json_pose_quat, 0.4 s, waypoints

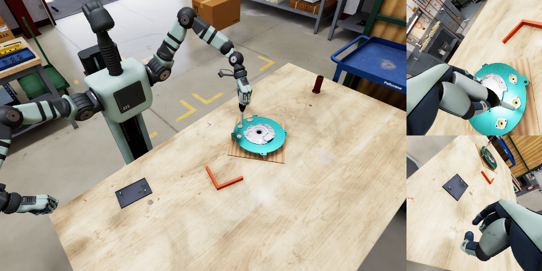R 409 -511 196, 0 0 -100, 30 95 0, 7, tips 14 25 91, 15 54 92, 6 36 62, -8 34 55. L 483 408 202, 3 -6 -100, -96 26 -4, 27, tips 13 -19 104, 19 -59 105, 5 -58 105, -8 -36 47. Base. Camera 1124 -329 983, -56 41 -72, 65 75 -7
{"right": {"position": [0.409, -0.511, 0.196], "rotation": [0.000, 0.152, 0.988, -0.001], "gripper": 0.007, "thumb": [0.014, 0.025, 0.091], "index": [0.015, 0.054, 0.092], "middle": [0.006, 0.036, 0.062], "ring": [-0.008, 0.034, 0.055]}, "left": {"position": [0.483, 0.408, 0.202], "rotation": [0.006, 0.607, -0.794, 0.030], "gripper": 0.027, "thumb": [0.013, -0.019, 0.104], "index": [0.019, -0.059, 0.105], "middle": [0.005, -0.058, 0.105], "ring": [-0.008, -0.036, 0.047]}, "base": [0.000, 0.000, 0.000]}

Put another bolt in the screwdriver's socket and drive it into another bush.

{"right": {"index": [0.015, 0.055, 0.092], "middle": [0.006, 0.037, 0.062]}, "left": {"position": [0.482, 0.408, 0.200], "gripper": 0.012, "thumb": [0.015, -0.048, 0.093], "index": [0.018, -0.044, 0.101], "middle": [0.005, -0.045, 0.100]}}
